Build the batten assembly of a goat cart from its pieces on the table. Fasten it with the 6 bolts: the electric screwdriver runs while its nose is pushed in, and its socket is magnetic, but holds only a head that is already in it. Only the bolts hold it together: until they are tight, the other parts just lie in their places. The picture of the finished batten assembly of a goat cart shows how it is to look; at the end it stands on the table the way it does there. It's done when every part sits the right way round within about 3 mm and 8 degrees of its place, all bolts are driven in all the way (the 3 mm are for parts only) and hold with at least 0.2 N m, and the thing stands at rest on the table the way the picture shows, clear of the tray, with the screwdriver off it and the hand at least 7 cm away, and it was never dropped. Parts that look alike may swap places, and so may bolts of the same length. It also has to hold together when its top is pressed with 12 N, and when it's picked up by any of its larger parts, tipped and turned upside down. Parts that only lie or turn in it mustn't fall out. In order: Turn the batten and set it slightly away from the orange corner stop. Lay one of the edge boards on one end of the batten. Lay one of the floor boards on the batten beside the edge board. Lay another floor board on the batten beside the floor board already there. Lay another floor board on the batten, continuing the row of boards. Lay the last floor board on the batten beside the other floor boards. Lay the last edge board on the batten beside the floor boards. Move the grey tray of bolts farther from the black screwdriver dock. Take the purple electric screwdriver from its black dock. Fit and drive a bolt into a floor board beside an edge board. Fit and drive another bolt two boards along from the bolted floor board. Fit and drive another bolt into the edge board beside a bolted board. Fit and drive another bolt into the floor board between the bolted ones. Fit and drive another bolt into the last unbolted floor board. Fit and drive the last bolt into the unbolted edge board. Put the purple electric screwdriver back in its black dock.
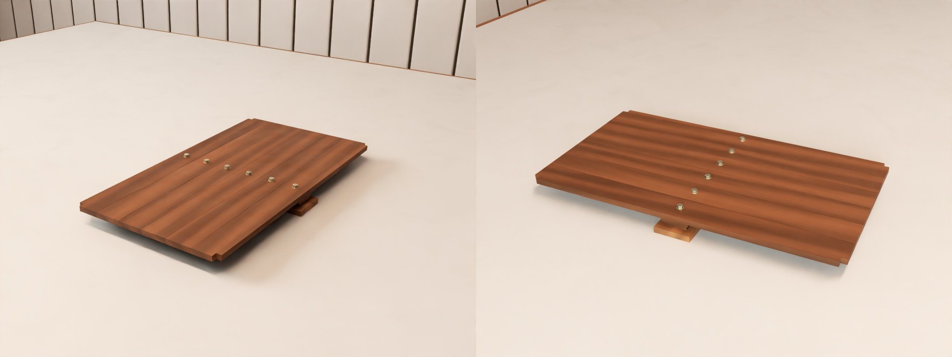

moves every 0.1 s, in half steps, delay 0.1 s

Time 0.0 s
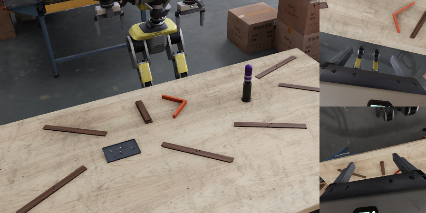C536 R425711691500600500594500535110e368667733 L521712688500600500406500465110e567670742

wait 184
R500508500 L500508500
R500524500e500524500 L500524500e500524500
R500538500e500542500 L500538500e498542501
R500544500e502548501 L500544500e498548501
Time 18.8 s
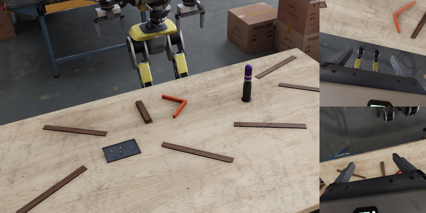C536 R425716691500600500594500535110e368672733 L521717688500600500406500465110e568675742

R500542500e502542501 L500540500e498542501
R500532500 L500532500
R500516500e500518500 L500516500
hold
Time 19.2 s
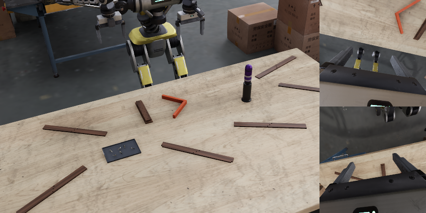C536 R425723691500600500594500535110e368679733 L521724688500600500406500465110e568682742

hold
hold
hold
hold
hold
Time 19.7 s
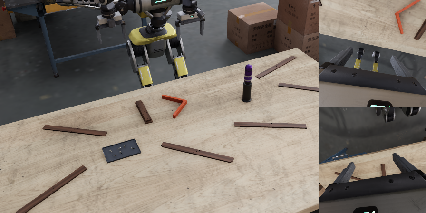C536 R425723691500600500594500535110e368679733 L521724688500600500406500465110e568682742

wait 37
L496500499499498504500
L490498501498496509500
L484498502497494513500e508494508
L478496504499490519500
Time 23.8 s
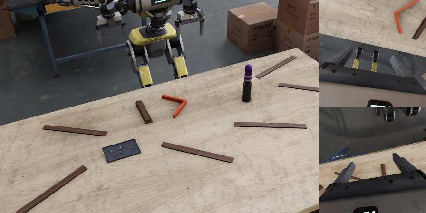C536 R425723691500600500594500535110e368680733 L519723688495600499407495463110e569682743

L474490503498486523500e516492512
L468488504498484530500e519488518
L462482506499480533500e522490521
L458476507500476539500e524492520
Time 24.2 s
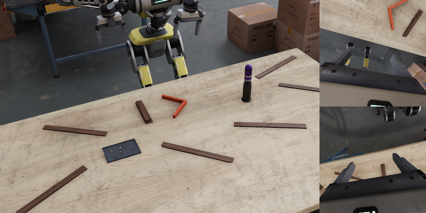C536 R425723691500600500594500535110e368680733 L513721689476597496415477453110e573680746

L456466508504474545500e527492524
L454458506505470548500e528492528
L456448506508464554500e531492531
L460436505514460558500e534492534
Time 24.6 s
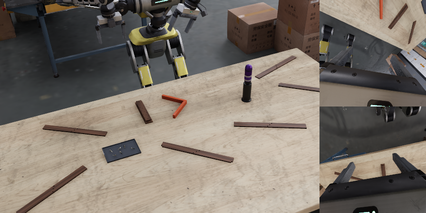C536 R425723691500600500594500535110e368680733 L503713691446584490439453436110e579678752

L467424501517458562500e533492537
L476416496521454565500e534496541
L487408491526452567500e534498543
L504404484530450573500e533498545
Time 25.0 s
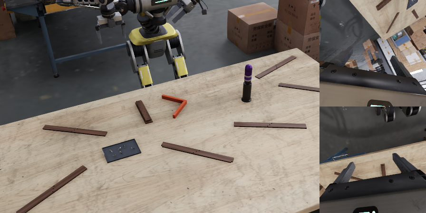C536 R425723691500600500594500535110e368680733 L496696691418553477491448415110e586676761

L523404477535446576500
L544408472539444576500e534502551
L565418470542444580500e531500554
L585432469543444582500
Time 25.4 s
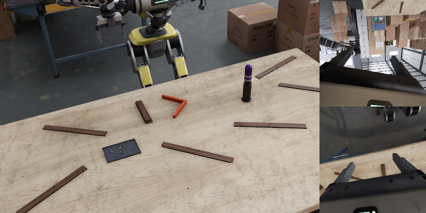C536 R425723691500600500594500535110e368679733 L503675685415513449549485414110e594676772

L603452468545444583500
L616474471549444582500
L625496479549444582500e521508554
L624514483549444582500
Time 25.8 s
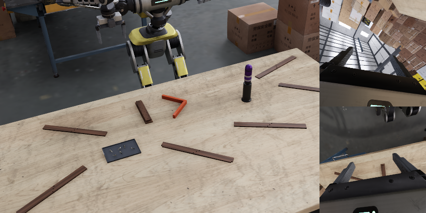C536 R425723691500600500594500535110e368680733 L527666679444492418568552448110e599678784

L618534485551444582500e512510530
L608552494552446577500
L598572509553448573500
L587584524552448569500
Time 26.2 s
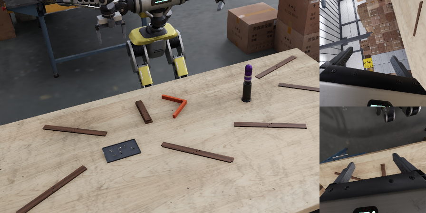C536 R425723691500600500594500535110e368680733 L552676677484507401531595502110e602680791

L572592539552450563500
L558594553552454554500
L542594565552456548500
L530588573551458542500
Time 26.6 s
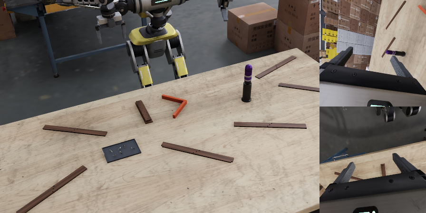C536 R425723691500600500594500535110e368680733 L567696687509544411479588542110e603682795

L519578578547462537500
L509568580545466529500
L505558579542470524500
L499548575539474521500
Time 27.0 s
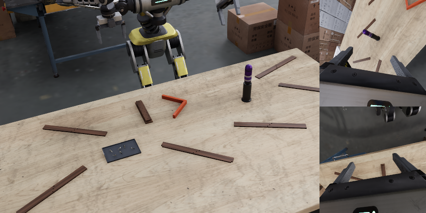C536 R425723691500600500594500535110e368680733 L571713705515575436444560557110e604683799

L497538567534478518500
L497530559528484513500
L497522551525488510500
L496516540520490507500
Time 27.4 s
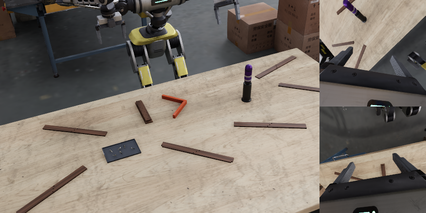C536 R425723691500600500594500535110e368680733 L571721719513590459429538559110e604684800

L497510528514492505500
L498506517509496502500
L498502507
hold
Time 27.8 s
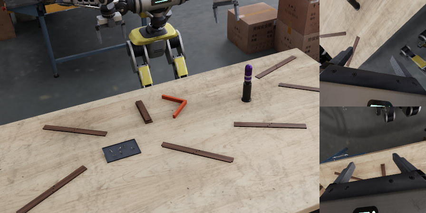C536 R425723691500600500594500535110e368680733 L570723725512594468425530559110e604684801

hold
hold
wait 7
R504502501501502496500
R511504501502506491500
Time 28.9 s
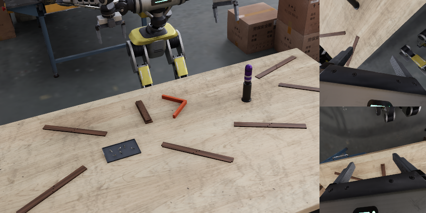C536 R426723691500600500594500535110e367680733 L570723725512594468425530559110e604684801

R517506502504508484500e495506505
R524508504506510478500
R533506506507516473500e489518507
R541506506510520468500e489520507
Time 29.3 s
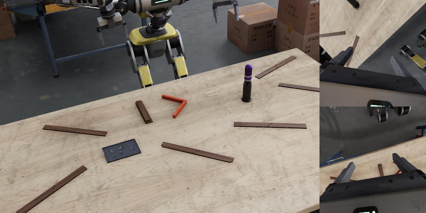C536 R430725692514599503595485528110e366683734 L570723725512594468425530559110e604684801

R547502504512522461500e487526506
R554498502517526456500e485532506
R561490502520530451500e487538506 L500500500
R566480499525534446500e486544504
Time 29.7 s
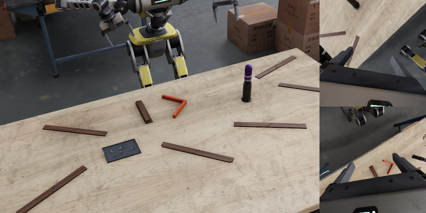C536 R441725693544589508589455507110e363689735 L570723725512594468425530559110e604684801

R571468494530536442500e490546501
R571460485536536441500e493552496
R567450478543538437500e494556493
R562440469551540435500e498558492 Le500502500
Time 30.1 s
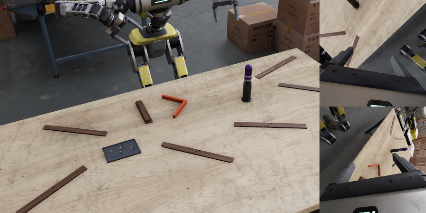C536 R456717690581558509558424470110e361700735 L570723725512594468425530559110e604684801

R558436460557540435500
R548438448565538435500e507560481
R542436439574536435500e514554476
R537450430581534439500e521554470
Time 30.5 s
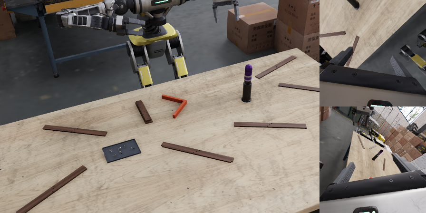C536 R468703681599510497504434425110e363713731 L570723725512594468425530559110e604684801

R535468422588530443500e526554466
R537488420593524446500e533548460
R543514422599520453500
R553540428604518462500
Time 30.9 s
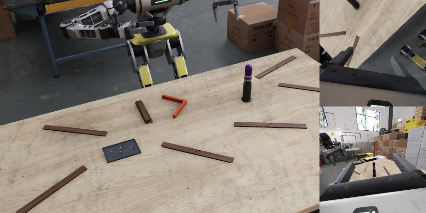C536 R476698664593478471471503404110e370724722 L570723725512594468425530559110e604684801

R564560444604516470500
R573580462606512478500e553518451
R578596481607512488500
R570602500601512498500e551488451
